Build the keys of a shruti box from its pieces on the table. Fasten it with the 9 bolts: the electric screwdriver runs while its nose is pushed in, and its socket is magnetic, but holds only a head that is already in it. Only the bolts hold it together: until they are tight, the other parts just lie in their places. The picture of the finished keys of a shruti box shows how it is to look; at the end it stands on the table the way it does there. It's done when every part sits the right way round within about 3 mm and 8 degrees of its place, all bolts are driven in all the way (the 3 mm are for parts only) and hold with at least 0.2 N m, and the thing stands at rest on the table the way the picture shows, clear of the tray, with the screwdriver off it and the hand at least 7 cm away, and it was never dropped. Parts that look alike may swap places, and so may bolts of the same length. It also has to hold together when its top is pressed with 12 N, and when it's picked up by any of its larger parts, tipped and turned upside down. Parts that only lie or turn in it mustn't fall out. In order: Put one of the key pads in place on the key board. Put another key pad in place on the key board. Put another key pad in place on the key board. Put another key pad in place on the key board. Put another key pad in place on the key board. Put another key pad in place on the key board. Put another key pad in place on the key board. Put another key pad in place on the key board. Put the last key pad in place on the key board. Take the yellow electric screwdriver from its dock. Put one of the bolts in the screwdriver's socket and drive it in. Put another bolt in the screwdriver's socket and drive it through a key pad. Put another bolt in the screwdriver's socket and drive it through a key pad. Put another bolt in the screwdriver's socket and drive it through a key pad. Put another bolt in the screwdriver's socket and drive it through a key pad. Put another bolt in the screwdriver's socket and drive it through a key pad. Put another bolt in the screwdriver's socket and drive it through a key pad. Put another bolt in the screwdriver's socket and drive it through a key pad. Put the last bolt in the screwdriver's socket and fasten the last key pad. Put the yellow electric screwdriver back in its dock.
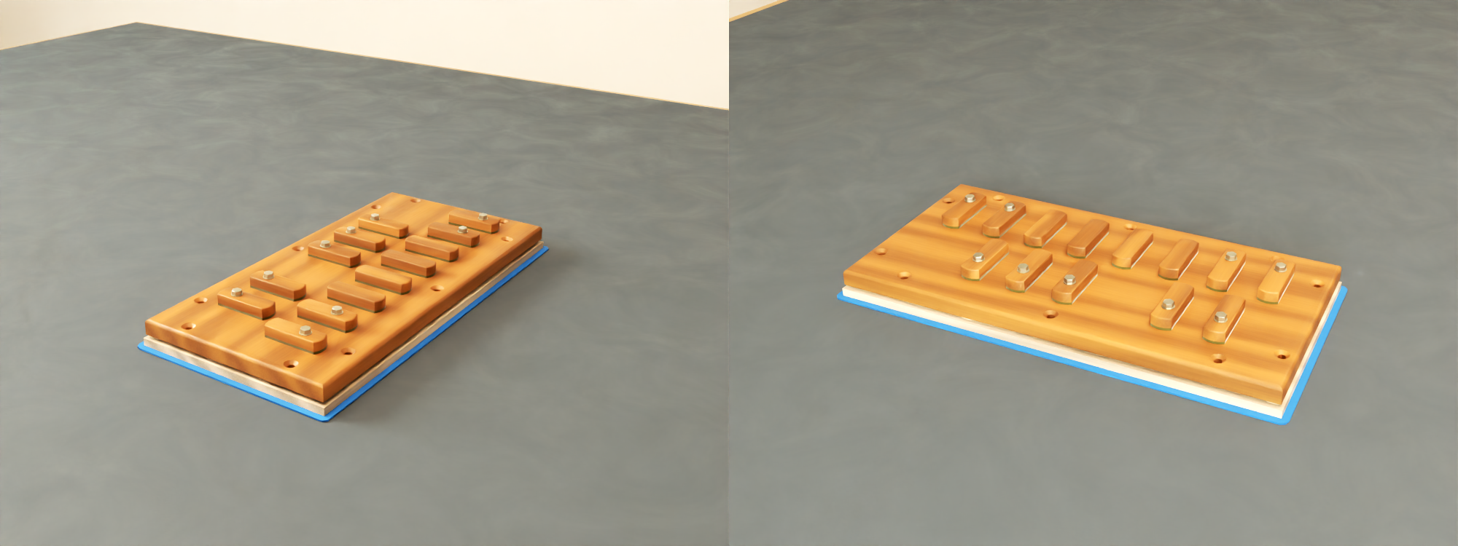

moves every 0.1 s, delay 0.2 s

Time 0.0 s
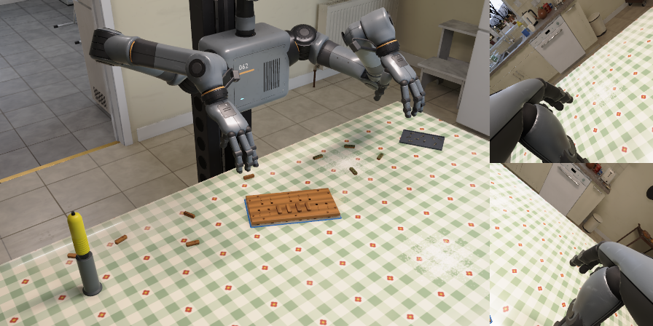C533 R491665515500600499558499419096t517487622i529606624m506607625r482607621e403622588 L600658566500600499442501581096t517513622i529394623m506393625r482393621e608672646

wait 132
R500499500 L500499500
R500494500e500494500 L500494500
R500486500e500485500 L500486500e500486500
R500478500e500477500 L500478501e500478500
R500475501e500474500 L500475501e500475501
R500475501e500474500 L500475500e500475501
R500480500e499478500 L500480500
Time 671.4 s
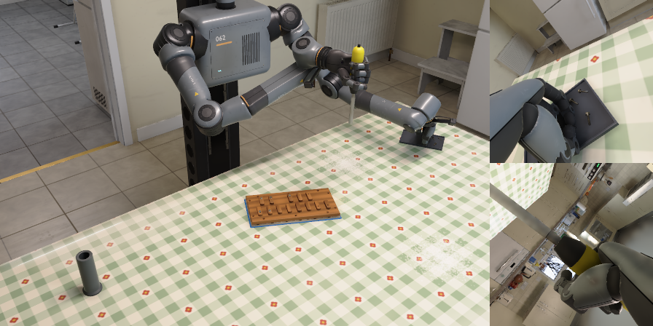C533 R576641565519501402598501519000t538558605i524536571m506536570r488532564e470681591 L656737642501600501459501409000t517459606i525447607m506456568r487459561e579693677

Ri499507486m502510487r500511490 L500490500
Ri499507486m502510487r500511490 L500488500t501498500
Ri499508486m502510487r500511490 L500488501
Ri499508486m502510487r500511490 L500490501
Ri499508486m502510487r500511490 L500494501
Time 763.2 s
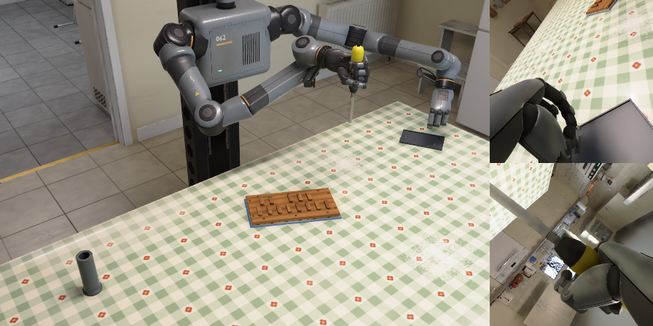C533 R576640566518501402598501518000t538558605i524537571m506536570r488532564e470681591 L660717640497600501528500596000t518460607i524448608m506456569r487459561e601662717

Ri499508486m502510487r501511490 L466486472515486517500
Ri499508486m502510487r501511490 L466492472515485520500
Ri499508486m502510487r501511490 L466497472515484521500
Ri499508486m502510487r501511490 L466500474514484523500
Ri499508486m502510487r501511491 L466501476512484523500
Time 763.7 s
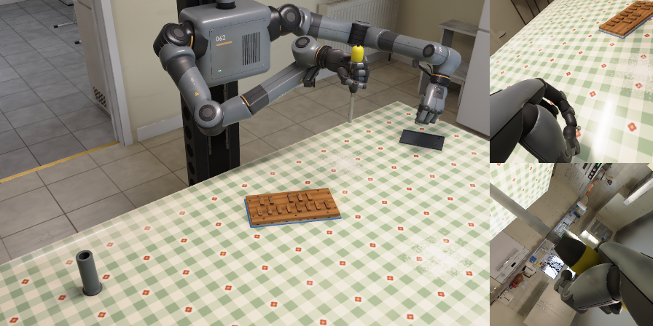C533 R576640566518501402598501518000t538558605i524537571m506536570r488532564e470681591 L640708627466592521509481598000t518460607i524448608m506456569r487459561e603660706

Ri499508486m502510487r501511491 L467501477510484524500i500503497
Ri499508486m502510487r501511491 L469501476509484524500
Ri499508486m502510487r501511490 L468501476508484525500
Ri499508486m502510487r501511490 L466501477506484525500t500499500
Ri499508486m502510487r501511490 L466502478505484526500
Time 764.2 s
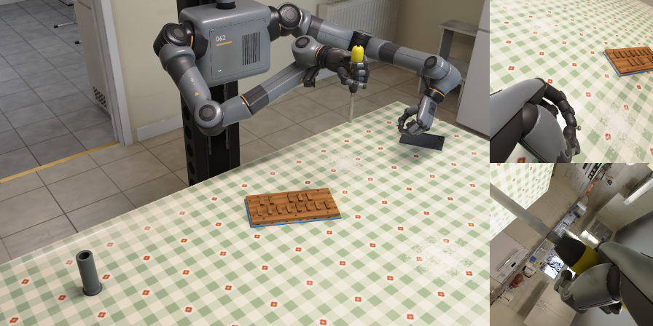C533 R576640566518501402598501518000t538558605i524537571m506536570r488532564e470681591 L620708614424562521494460592000t518460607i524448608m506456569r487459561e602666695

Ri499508486m502510487r501511490 L466502479503484526500e493518505
Ri499508486m502510487r501511490 L466503479501483526500
Ri499508486m502510487r501511491 L466505479500483526500
Ri499508486m502510487r501511491 L464505478499484526500
Ri499508486m502510487r501511491 L462505477497484525500
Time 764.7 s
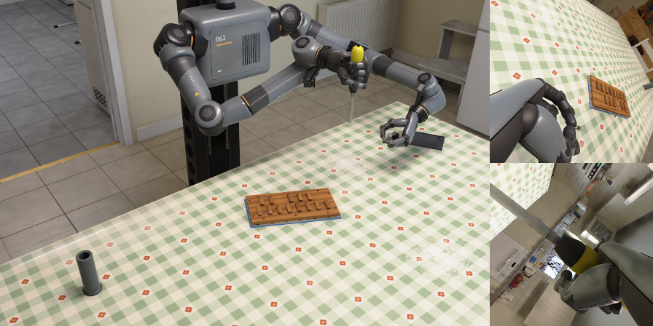C533 R576640566518501402598501518000t538558605i524537571m506536570r488532564e470681591 L600708601402517498489450586000t518459607i524448608m506456569r487459561e597677698

Ri499508486m502510487r501511490 L461505477496486521500
Ri499508486m502510487r501511490 L463504478496489517500
Ri499508486m502510487r501511490 L466504480498493510500e486515500
Ri499508486m502510487r501511490 L469505482499497505500
Ri499508486m502510487r501511490 L473505485
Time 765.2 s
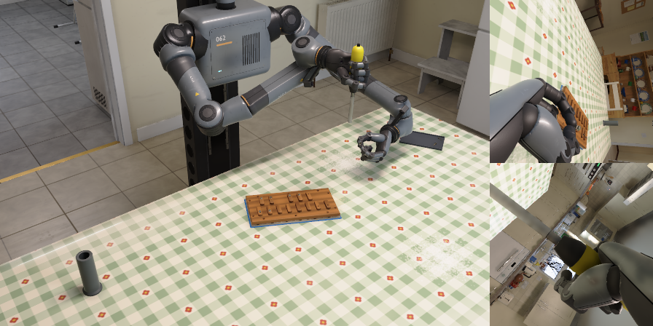C533 R576640566518501402598501518000t538558605i524537571m506536570r488532564e470681591 L580709588406478475489450586000t518459607i524448608m506456569r487459561e587690701

Ri499508486m502510487r501511491 L476505487500499500500
Ri499507486m502510487r501511491 L485503492
Ri499507486m502510487r501511491
Ri499507486m502510487r501511490
Ri499508486m502510487r501511490
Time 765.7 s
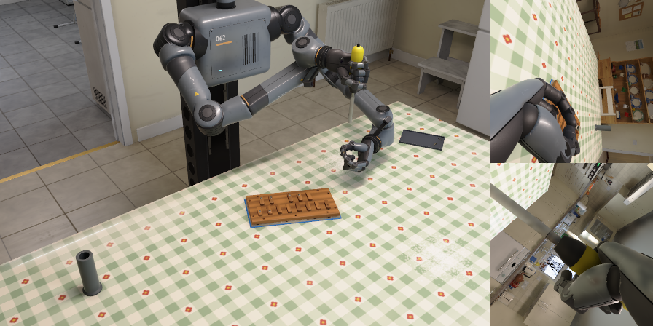C533 R576640566518501402598501518000t538558605i524537571m506536570r488532564e470681591 L568711581407476473488450586000t518459607i524448608m506456569r487459561e584693699

Ri499508486m502510487r501511490
Ri499507486m502510487r501511490
Ri499507486m502510487r501511490 L499499500
Ri499507486m502510487r501511491
Ri499508486m502510487r501511491
Ri499508486m502510487r501511491
Ri499507486m502510487r501511490
Ri499507486m502510487r501511490
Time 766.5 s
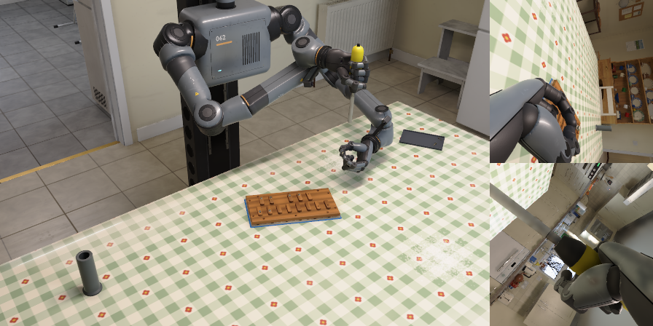C533 R576640566518501402598501518000t538558605i524537571m506536570r488532564e470681591 L568711582407476473488450586000t518459607i524448608m506456569r487459561e584693699

Ri499507486m502510487r501511490
Ri499507486m502510487r501511490
Ri499507486m502510487r501511491
Ri499507486m502510487r501511491
Ri499507486m502510487r501511491
Ri499507486m502510487r501511490
Ri499507486m502510487r501511490
Ri499507486m502510487r501511490
Ri499507486m502510487r501511490
Ri499507486m502510488r501511491
Ri499507486m502510488r501511491
Ri499507486m502510487r501511491 Lt501499500
Ri499507486m502510487r501511490
Ri499507486m502510487r501511490
Ri499507486m502510487r501511490
Ri499507486m502510487r501511490
Ri499507486m502510487r501511490
Ri499507486m502510487r501511491
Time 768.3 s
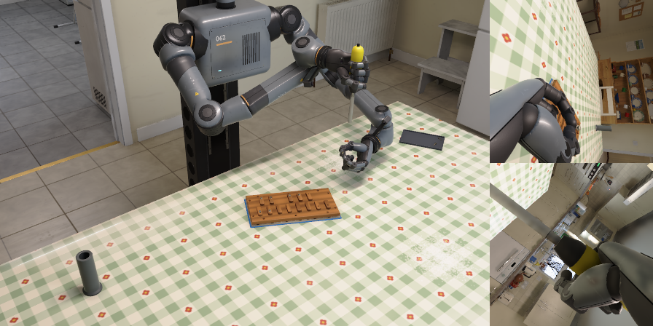C533 R576640566518501402598501518000t538558605i524537571m506536570r488532564e470681591 L568711582407476473488450586000t518459607i524448608m506456569r487459561e584693699

Ri499507486m502510487r501511491
R498507498502498499500i499507486m502510487r501511491
R496519495504495498500i499507486m502510487r501511490
R494528493506492497500i499507486m502510487r501511490
R493531492506491496500i499507486m502510487r501511490
R494532491506491496500i499507486m502510487r501511490
R494531491507491496500i499507486m502510487r501511491
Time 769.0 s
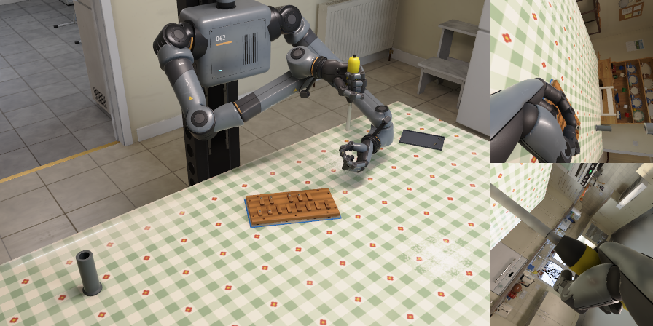C533 R574651563528507404596496528000t538558605i524537571m506536570r488532564e461687592 L568711581407476473488450586000t518459607i524448608m506456569r487459561e584693699

R495528493506493497500i499507486m502510487r501511491
R496523495504495498500i499507486m502510487r501511491
R498516498i499507486m502510487r501511490
R499511500i499507486m502510487r501511490
R500506502i499507486m502510487r501511490
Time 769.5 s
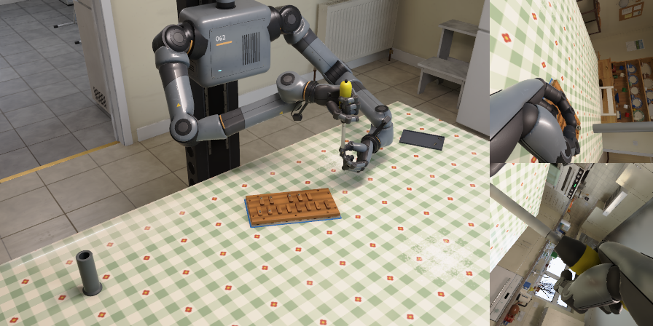C533 R572665560539512409592488537000t538558605i524537571m506536570r488532564e450693595 L568711581407476473488450586000t518459607i524448608m506456569r487459561e584693699

Ri499507486m502510488r501511491
Ri499507486m502510488r501511491
Ri499507486m502510487r501511491
Ri499507486m502510487r501511490
Ri499507486m502510487r501511490
Ri499507486m502510487r501511490
Ri499507486m502510487r501511490
Ri499507486m502510487r501511491
Ri499507486m502510487r501511491
Ri499507485m502510487r501511491
Ri499507485m502510487r501511490
Ri499507486m502510487r501511490
Ri499507486m502510487r501511490
Ri499507486m502510488r501511491
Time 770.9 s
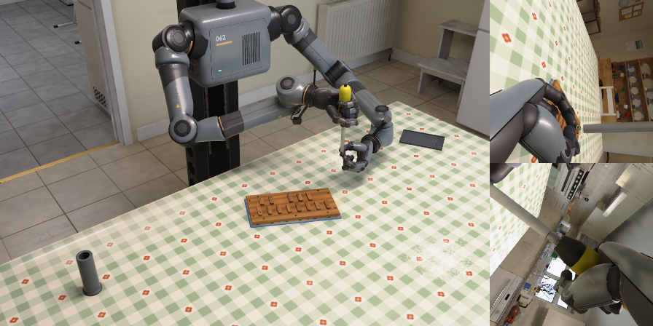C533 R572667560539512409592489537000t538558605i524536571m506536570r488532564e450694596 L568711581407476473488450586000t518459607i524448608m506456569r487459561e584693699

Ri499507486m502510488r501511491
Ri499508486m502510488r501511491
R500500500i499507486m502510487r501511490
R499500499i499507486m502510487r501511490
R499500499i499507486m502510487r501511490
R500500500i499508486m502510487r501511491
R500501501i499508486m502510488r501512491
Ri499508486m502510488r501512491
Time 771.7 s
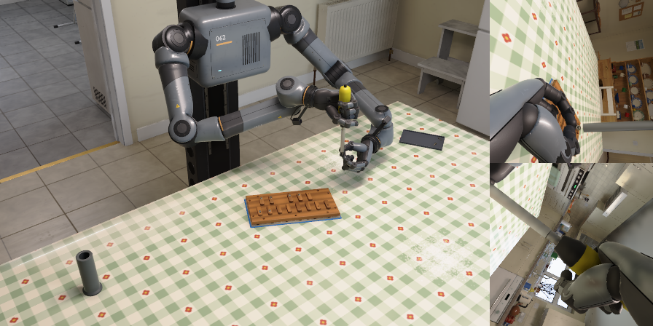C533 R572667560539512409592489537000t538558605i524536571m506536570r488532564e450694596 L568711581407476473488450586000t518459607i524448608m506456569r487459561e584693699

Ri499507486m502510487r501511490
Ri499507486m502510487r501511490
Ri499508486m502510487r501511490
Ri499508486m502510487r501511491
Ri499508486m502510487r501511491
Ri499508486m502510487r501511491
Ri499508486m502510487r501511490
Ri499508486m502510487r501511490
Ri499508486m502510487r501511490
Ri499508486m502510488r501511491
Ri499508486m502510488r501511491
Ri499508486m502510488r501511491
Ri499508486m502510487r501511490
Ri499508486m502510487r501511490
Ri499508486m502510487r501511490
Ri499508486m502510487r501511491
R500500500i499508486m502510488r501511491
R500501500i499508486m502510488r501511491
Ri499508486m502510487r501511490
R500501501i499508486m502510487r501511490
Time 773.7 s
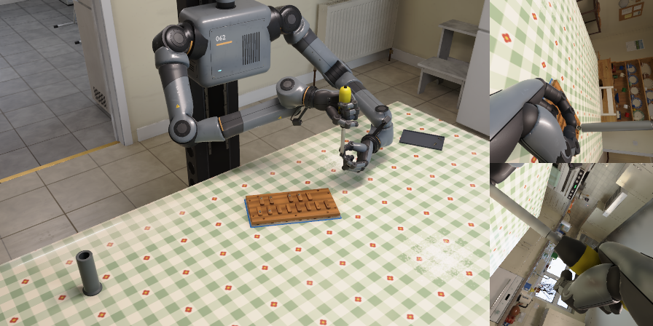C533 R573668560539512409592489537000t538558605i524537571m506536570r488532564e450695596 L568711581407476473488450586000t518459607i524448608m506456569r487459561e584693699

Ri499508486m502510487r501511490
Ri499508486m502510488r501511491
R500500501i499508486m502510488r501512491
R501500501i499508486m502510488r501512491
Ri499508486m502510487r501511490
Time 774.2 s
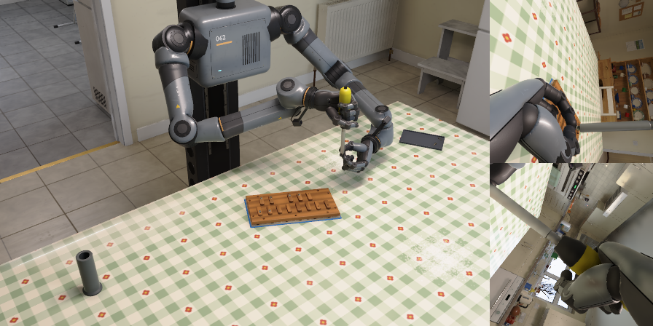C533 R573669560539512409592488537000t538558605i524537571m506536570r488532564e450695596 L568711582407476473488450586000t518459607i524448608m506456569r487459561e584693699

R501500501i499508486m502510487r501511490
R502499502500500501500i499508486m502510487r501511490
R504499503499500503500i499508486m502510487r501511490 Li500504498
R506498504497500505500i499508486m502510487r501511490
R508498506496500507500i499508486m502510487r501511491
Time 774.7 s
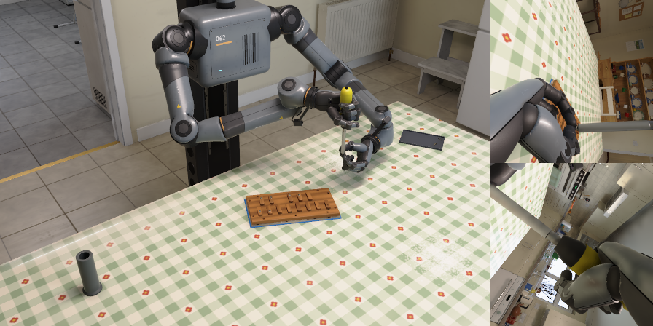C533 R574669561538512408592491537000t538558605i524536571m506536570r488532564e451694596 L568711582407476473488450586000t518459607i524448608m506456569r487459561e584693699

R510498507496500508500i499508486m502510487r501511491 Li500504497
R510498507496500508500i499508486m502510488r501511491
R510498507496500507500i499508486m502510487r501511490
R510499506496500507500i499508486m502510487r501511490
R509499507496500508500i499508486m502510487r501511490
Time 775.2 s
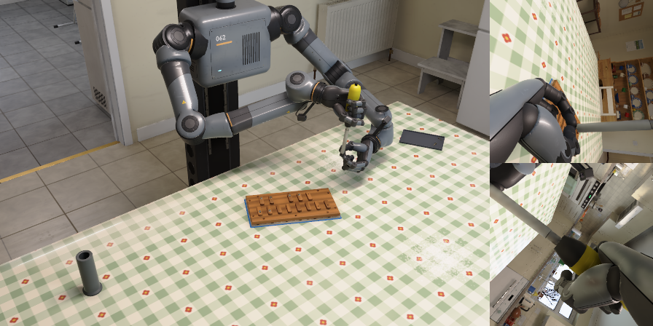C533 R579668564537509408592507538000t538558605i524536571m506536570r488532564e457689592 L568711582407476473488450586000t518460607i524448608m506456569r487459561e584693699

R508500506497500508500i499508486m502510488r501511490
R506500504498500505500i499508486m502510488r501511491
Ri499508486m502510488r501511491
Ri499508486m502510487r501511491
Ri499508486m502510487r501511490
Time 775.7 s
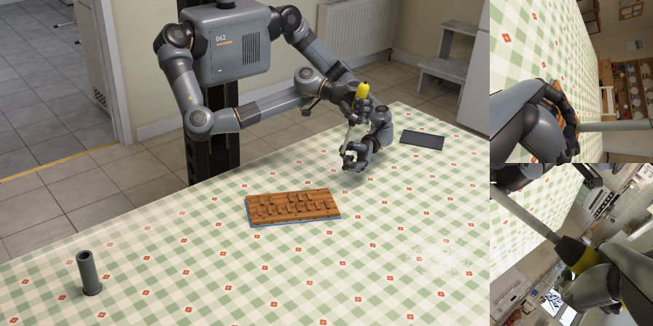C533 R583668566536508407591519537000t538558605i524537571m506536570r488532564e462685591 L568711582407476473488450586000t518460607i524448608m506456569r487459561e584693699

Ri499508486m502510487r501511490
Ri499508486m502510487r501511490
R501499501500500501500i499508486m502510487r501511491
R503500502499500503500i499508486m502510488r501511491
R503500503i499508486m502510488r501511491
R502500502i499508486m502510487r501511490
